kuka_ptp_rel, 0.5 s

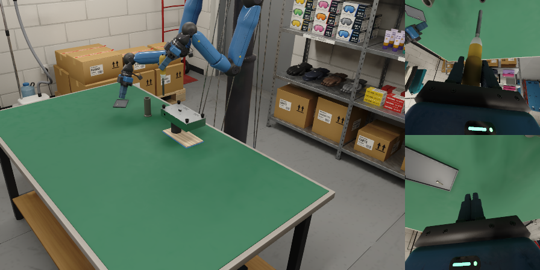R joints 22 7 83 12 -72 -21, 529 -346 91, 35 7 -93, 3 100 9, 5. L joints -20 8 130 8 -100 -7, 505 25 374, 52 -33 -79, 52 85 -2, 39. Torso joints 790. Base. Camera 1559 1483 965, -60 -64 -48, -75 67 3

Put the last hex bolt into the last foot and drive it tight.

R: PTP_REL {A1 3.37, A2 16.59, A3 -29.99, A4 -9.55, A5 0.95, A6 -23.81}
R: GRIP(7.5)
L: PTP_REL {A1 0.13, A2 0.01, A3 0.38, A4 0.10, A5 -0.37, A6 -0.02}
L: GRIP(0.0)
